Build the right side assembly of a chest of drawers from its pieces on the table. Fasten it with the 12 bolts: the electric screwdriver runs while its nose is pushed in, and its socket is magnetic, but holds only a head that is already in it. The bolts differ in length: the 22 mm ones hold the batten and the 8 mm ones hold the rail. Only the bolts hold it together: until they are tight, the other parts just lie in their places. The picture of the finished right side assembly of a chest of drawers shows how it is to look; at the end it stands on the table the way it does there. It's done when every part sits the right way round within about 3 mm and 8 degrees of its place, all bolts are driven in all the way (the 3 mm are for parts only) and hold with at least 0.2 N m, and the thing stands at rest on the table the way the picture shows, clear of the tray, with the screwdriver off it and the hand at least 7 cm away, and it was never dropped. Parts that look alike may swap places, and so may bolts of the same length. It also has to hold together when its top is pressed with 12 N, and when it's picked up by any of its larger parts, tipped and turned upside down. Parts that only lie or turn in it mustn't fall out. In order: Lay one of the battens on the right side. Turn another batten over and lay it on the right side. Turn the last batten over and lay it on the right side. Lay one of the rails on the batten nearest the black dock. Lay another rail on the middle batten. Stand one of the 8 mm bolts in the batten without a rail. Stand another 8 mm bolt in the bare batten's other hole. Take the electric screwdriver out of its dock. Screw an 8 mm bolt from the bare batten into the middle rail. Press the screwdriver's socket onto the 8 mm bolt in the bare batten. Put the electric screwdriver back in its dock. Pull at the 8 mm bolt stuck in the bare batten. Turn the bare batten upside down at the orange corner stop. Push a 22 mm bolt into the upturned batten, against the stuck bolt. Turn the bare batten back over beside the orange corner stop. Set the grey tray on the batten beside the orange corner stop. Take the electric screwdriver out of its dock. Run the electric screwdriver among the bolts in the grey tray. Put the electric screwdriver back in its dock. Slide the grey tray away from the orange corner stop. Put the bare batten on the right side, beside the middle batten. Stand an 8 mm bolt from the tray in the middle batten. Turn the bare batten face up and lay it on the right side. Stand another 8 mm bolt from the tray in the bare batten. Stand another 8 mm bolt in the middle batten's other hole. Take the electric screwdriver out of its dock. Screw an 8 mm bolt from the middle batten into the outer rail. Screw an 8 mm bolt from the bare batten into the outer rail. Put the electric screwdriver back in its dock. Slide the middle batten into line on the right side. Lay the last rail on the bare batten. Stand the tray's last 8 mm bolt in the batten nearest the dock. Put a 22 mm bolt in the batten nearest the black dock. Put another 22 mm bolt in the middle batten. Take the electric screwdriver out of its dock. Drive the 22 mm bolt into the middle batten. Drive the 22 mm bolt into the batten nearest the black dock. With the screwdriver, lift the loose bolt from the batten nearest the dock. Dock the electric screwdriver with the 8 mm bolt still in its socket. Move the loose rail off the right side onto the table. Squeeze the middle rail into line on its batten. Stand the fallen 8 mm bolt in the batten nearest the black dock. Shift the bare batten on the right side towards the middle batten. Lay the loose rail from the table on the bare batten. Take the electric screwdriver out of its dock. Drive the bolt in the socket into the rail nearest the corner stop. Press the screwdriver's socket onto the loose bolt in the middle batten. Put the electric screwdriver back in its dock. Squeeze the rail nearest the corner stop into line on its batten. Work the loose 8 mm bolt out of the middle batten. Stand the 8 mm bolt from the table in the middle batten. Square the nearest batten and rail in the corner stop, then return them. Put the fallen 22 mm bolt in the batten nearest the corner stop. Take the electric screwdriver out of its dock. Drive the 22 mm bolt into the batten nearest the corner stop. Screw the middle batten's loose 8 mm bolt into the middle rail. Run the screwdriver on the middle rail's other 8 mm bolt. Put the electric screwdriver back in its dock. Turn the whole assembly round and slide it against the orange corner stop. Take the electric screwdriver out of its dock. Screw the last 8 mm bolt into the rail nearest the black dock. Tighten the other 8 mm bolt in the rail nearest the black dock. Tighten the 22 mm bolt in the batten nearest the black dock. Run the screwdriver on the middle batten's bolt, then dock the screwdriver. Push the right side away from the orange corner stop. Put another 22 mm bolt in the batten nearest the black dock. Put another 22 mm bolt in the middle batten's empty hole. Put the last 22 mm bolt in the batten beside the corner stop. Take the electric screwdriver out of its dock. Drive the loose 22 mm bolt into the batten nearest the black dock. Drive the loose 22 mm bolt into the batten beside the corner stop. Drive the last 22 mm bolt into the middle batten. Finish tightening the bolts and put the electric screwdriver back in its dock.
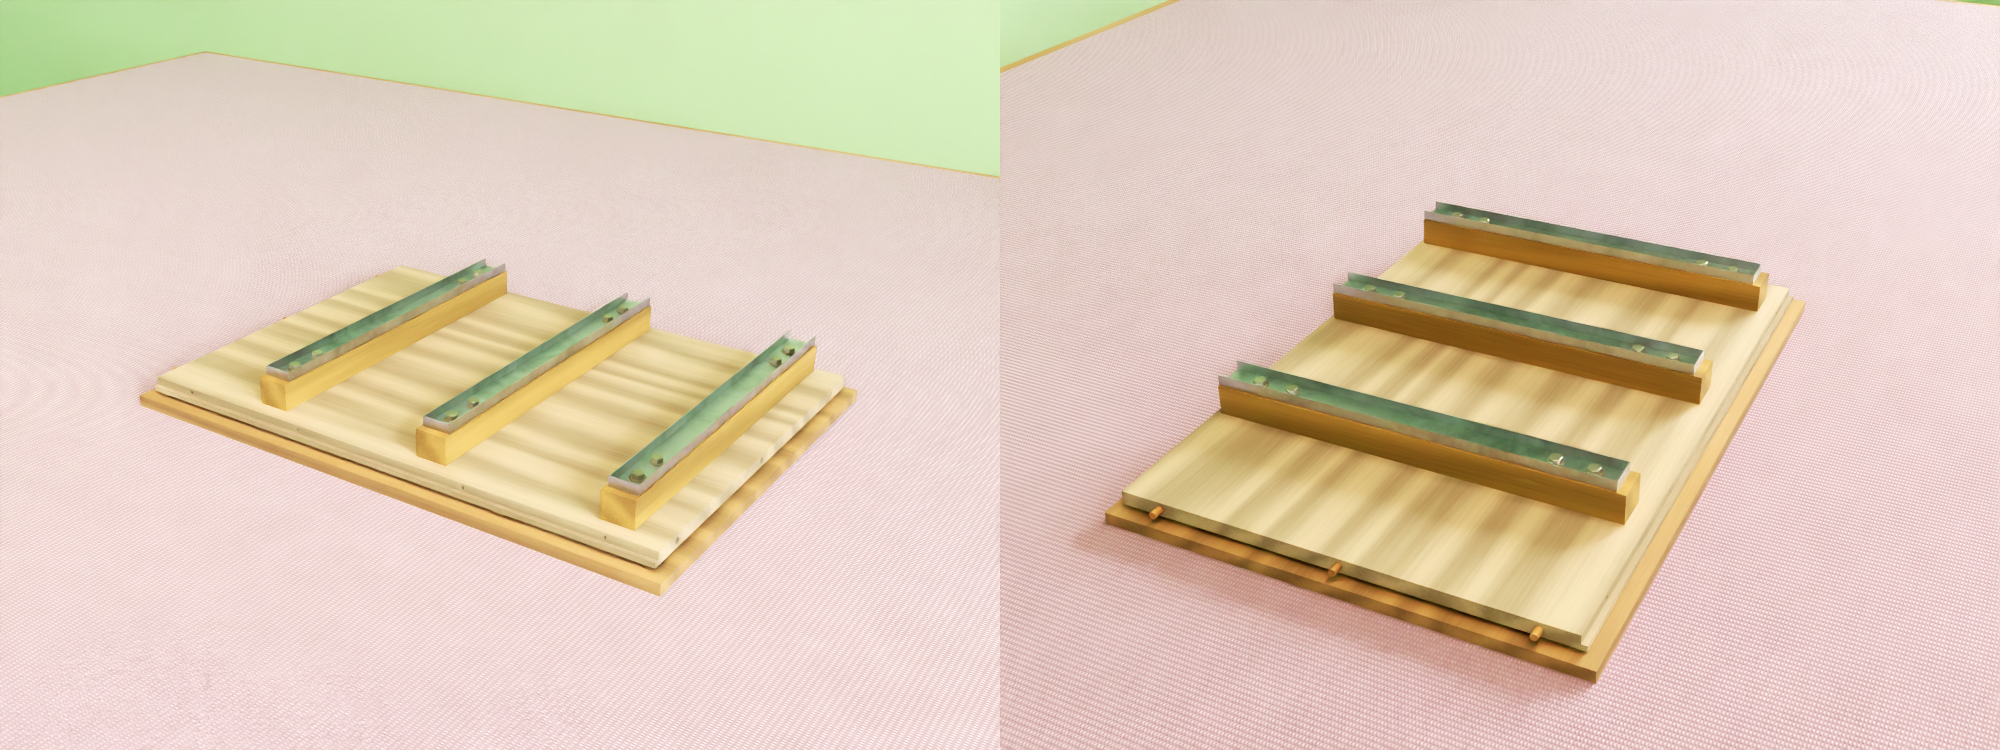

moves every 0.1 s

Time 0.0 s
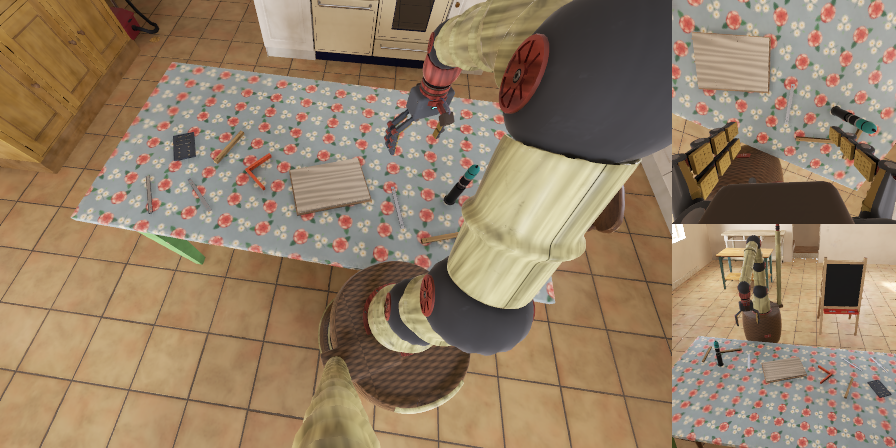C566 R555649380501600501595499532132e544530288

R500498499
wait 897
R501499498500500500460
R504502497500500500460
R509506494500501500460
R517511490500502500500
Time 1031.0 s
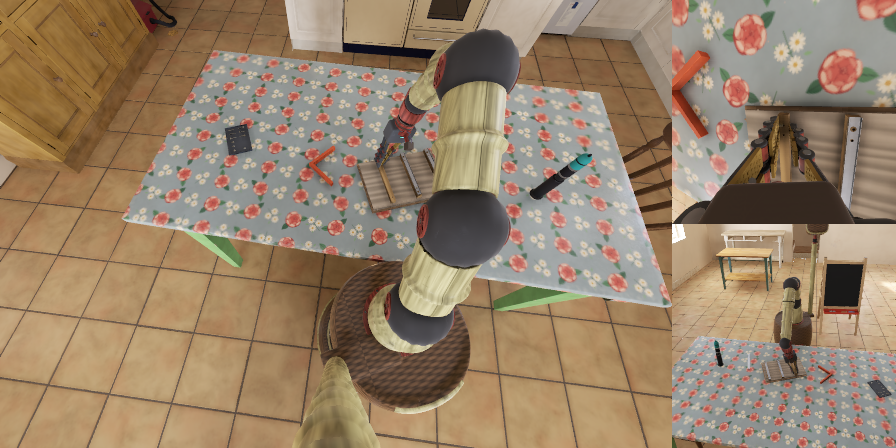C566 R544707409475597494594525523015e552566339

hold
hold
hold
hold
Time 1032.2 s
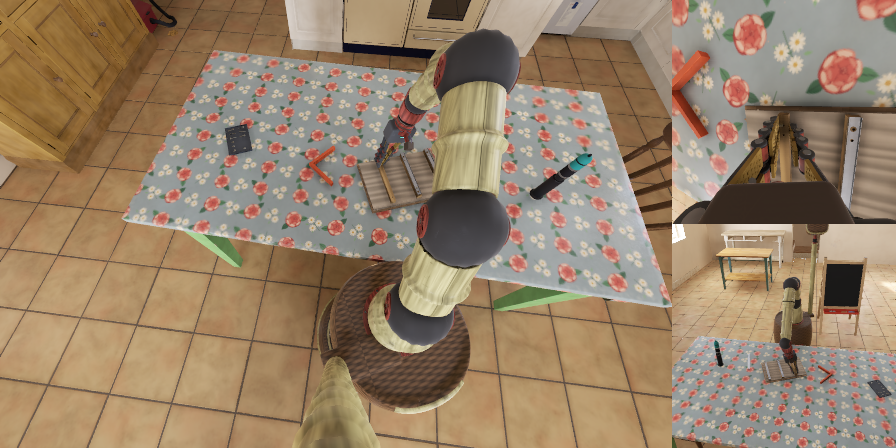C566 R544707409475597494594525523015e552566339

hold
hold
hold
hold
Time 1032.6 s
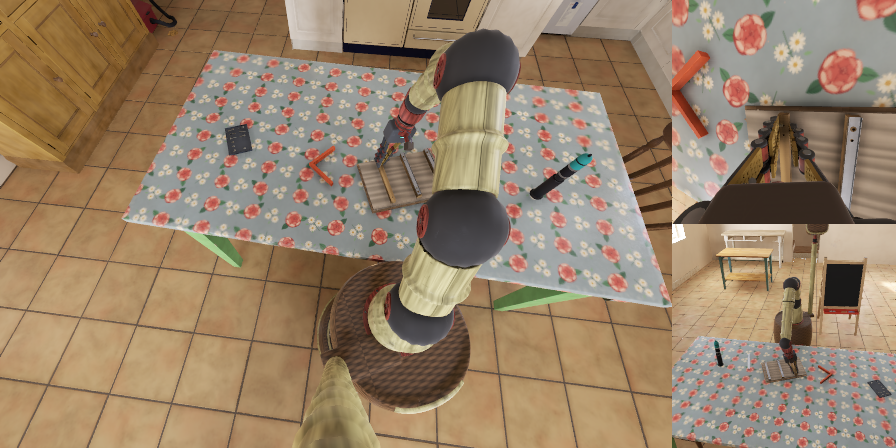C566 R544707409475597494594525523015e552566339

hold
hold
hold
hold
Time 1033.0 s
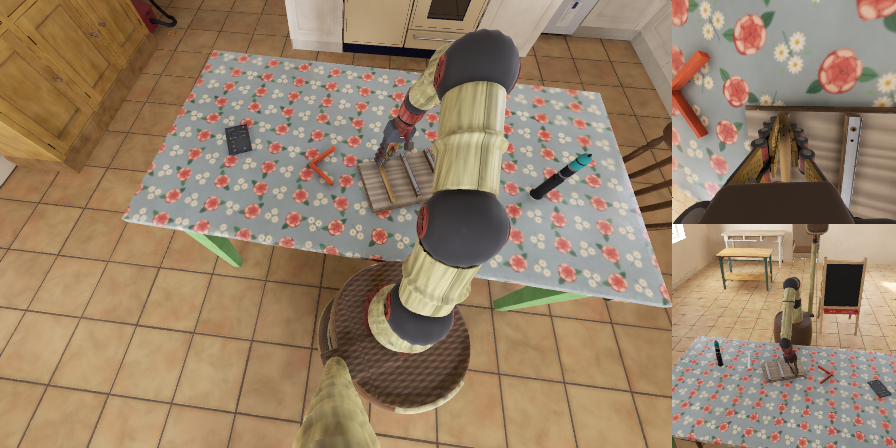C566 R544707409475597494594525523015e552566339

hold
hold
hold
hold
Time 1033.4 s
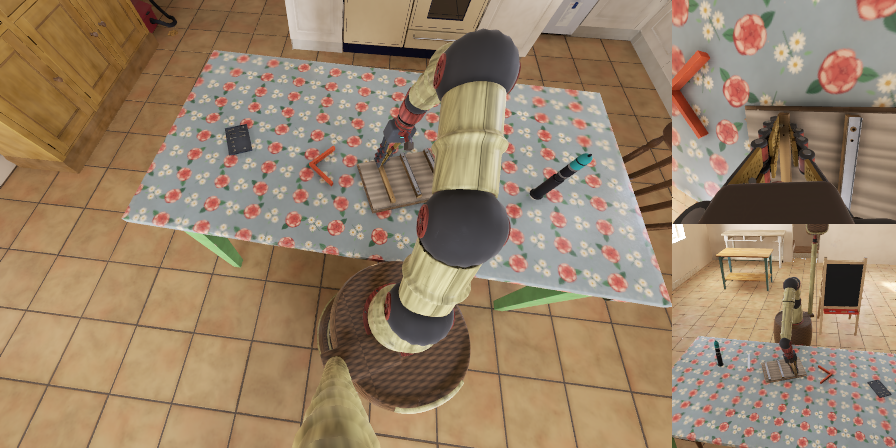C566 R544707409475597494594525523015e552566339

hold
hold
hold
hold
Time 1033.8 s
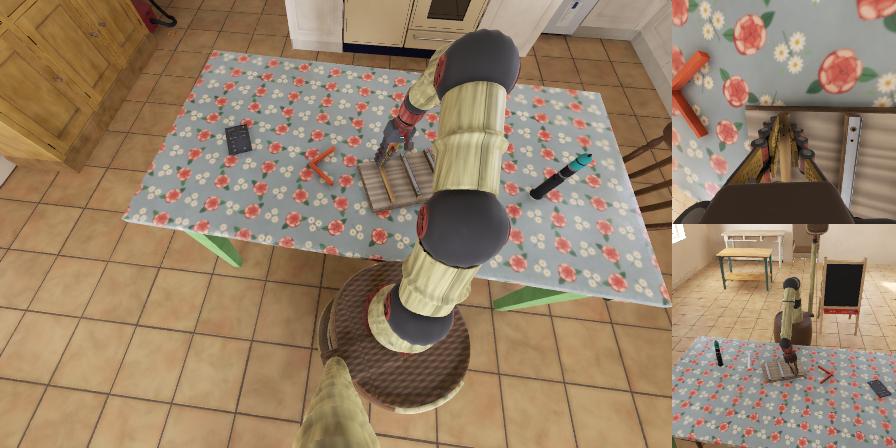C566 R544707409475597494594525523015e552566339

hold
hold
hold
hold
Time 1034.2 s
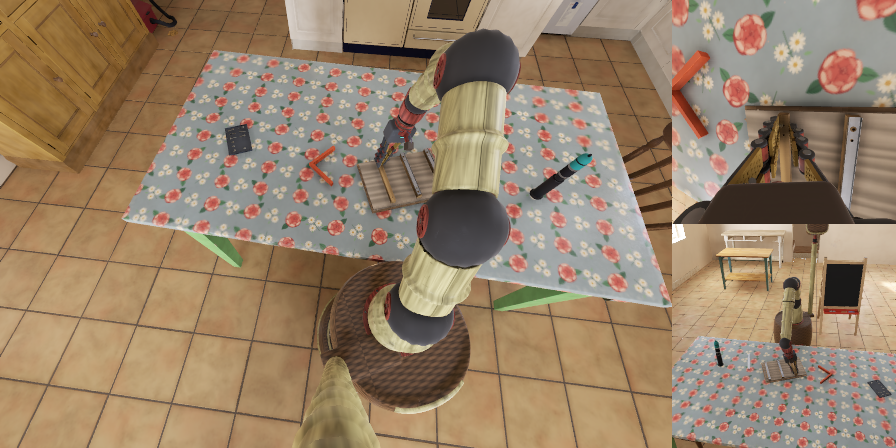C566 R544707409475597494594525523015e552566339

hold
hold
hold
hold
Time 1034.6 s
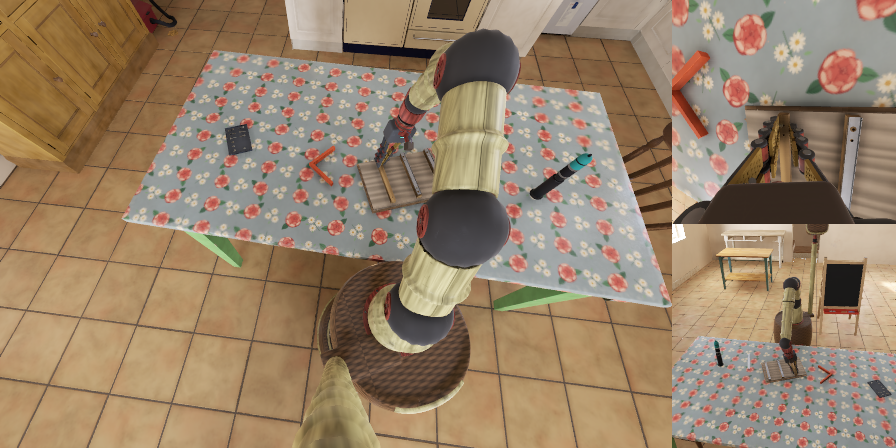C566 R544707409475597494594525523015e552566339

hold
hold
hold
hold
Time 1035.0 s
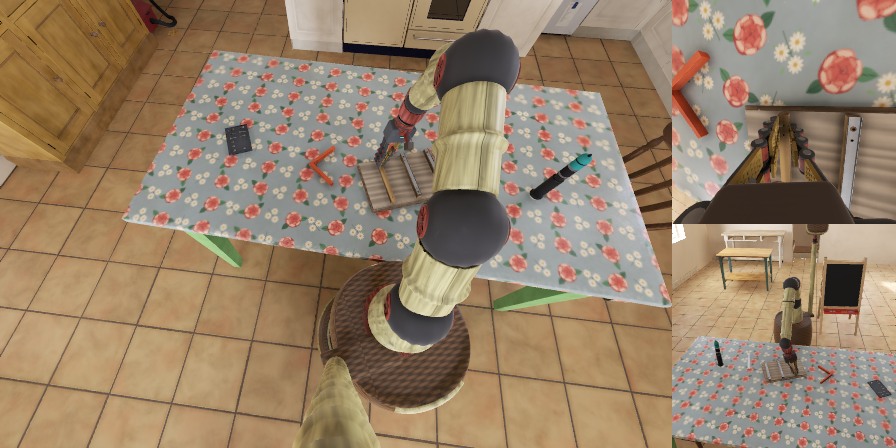C566 R544707409475597494594525523015e552566339

hold
hold
hold
hold
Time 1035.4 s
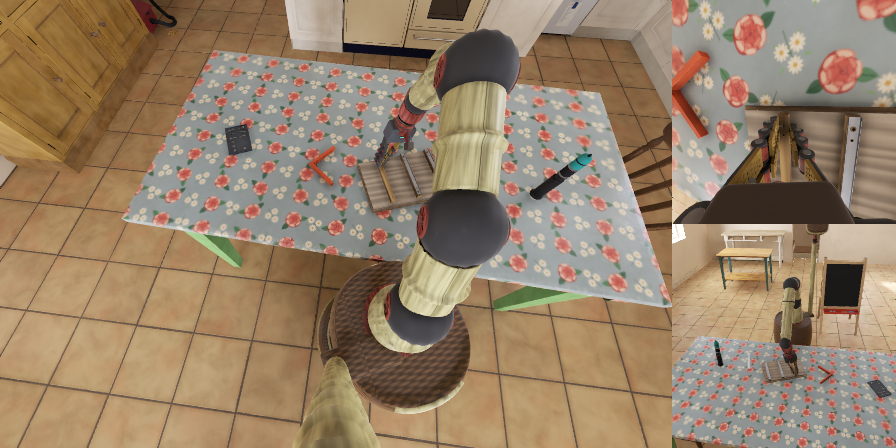C566 R544707409475597494594525523015e552566339

hold
hold
hold
hold
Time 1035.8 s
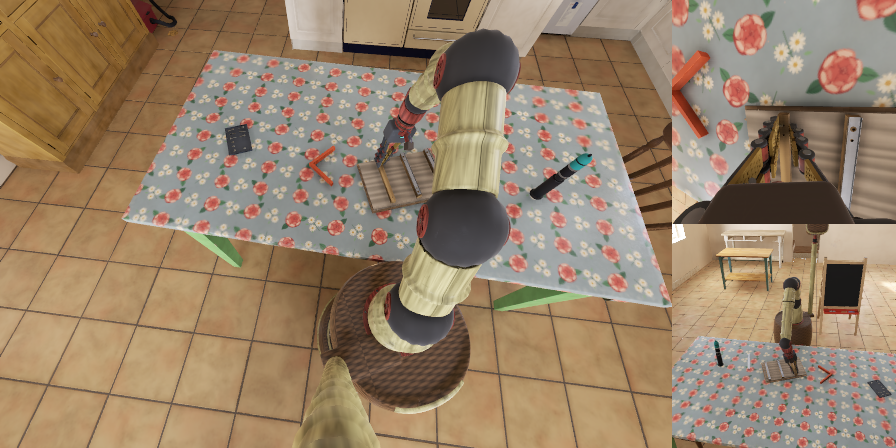C566 R544707409475597494594526523015e552566339

hold
hold
hold
hold
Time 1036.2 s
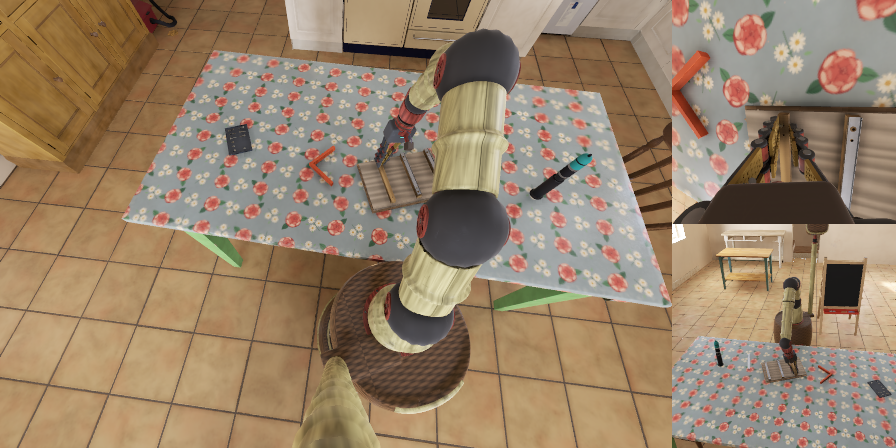C566 R544707409475597494594525523015e552566339

R500499499
hold
R500500498
hold
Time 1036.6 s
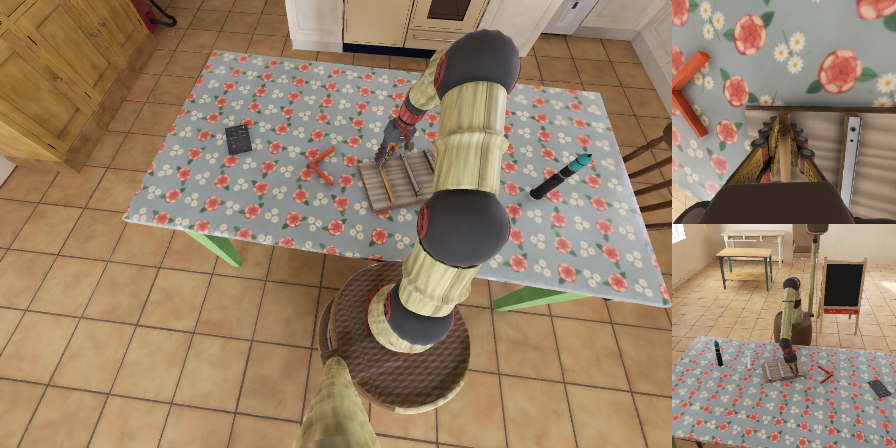C566 R544707409475597494594526523015e552566339

hold
hold
hold
hold
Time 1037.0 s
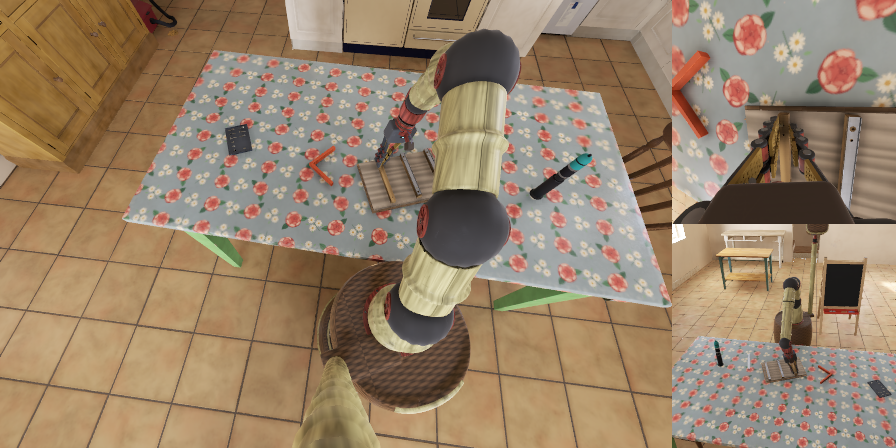C566 R544707409475597495594526523015e552566339

hold
hold
hold
hold
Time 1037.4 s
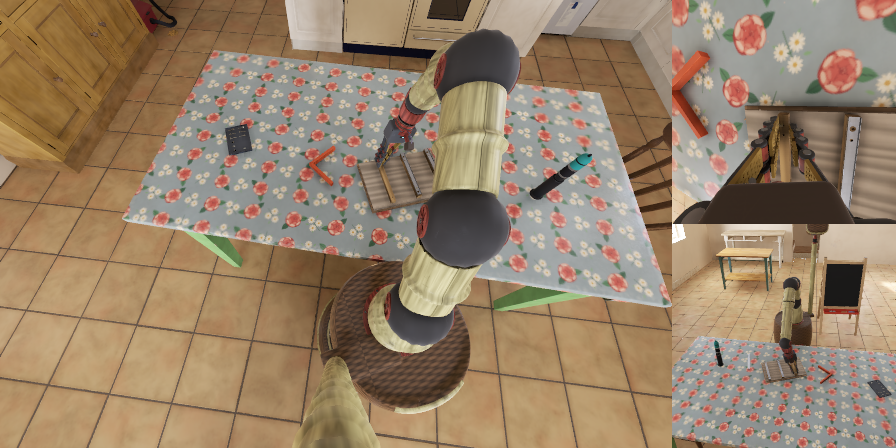C566 R544707409475597495594525523015e552566339

hold
hold
hold
hold
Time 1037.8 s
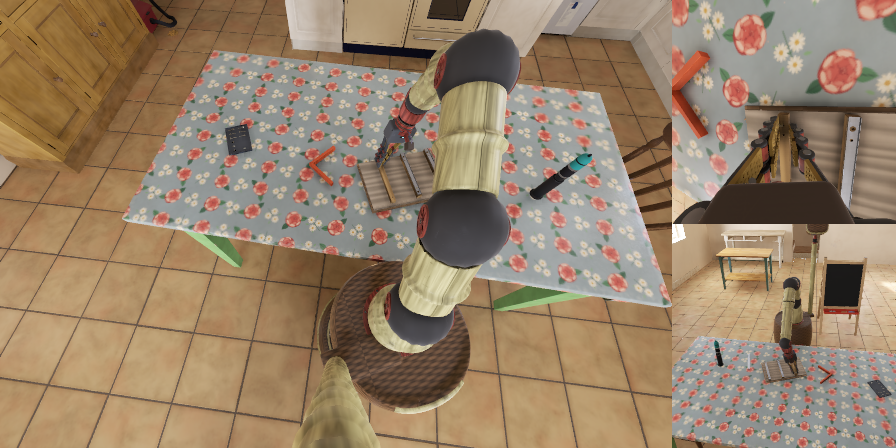C566 R544707409475597495594525523015e552566339

hold
hold
hold
hold
